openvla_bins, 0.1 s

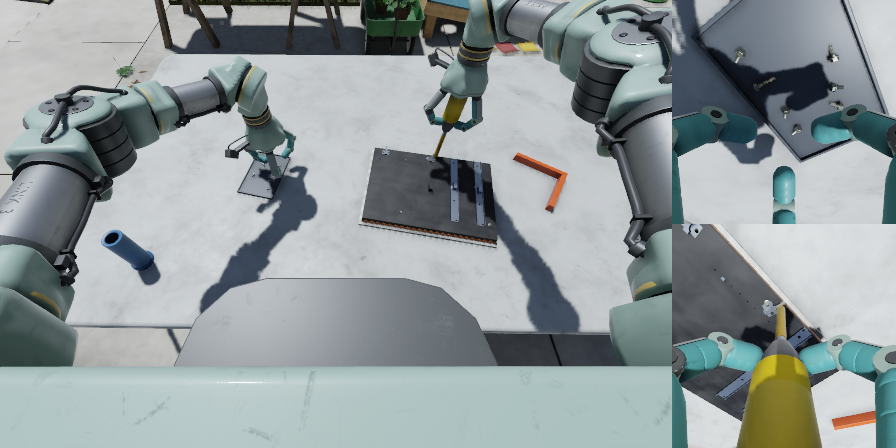R 270 -239 694, 4 55 84, 99 -12 3, 28, tips 0 -25 132, 18 10 132, -17 10 132. L -156 -157 767, 8 46 89, -96 -21 19, 43, tips 0 30 133, 26 -15 133, -26 -15 133. Base. Head 0 59. Camera 1368, 0 -52 -86

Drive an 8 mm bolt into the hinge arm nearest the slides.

128 128 128 128 128 128 23 128 128 128 128 128 128 128 128 128 128 128 128 128 128 128 78 128 128 128 128 128 128 128 128 128 128 128 128 128 128
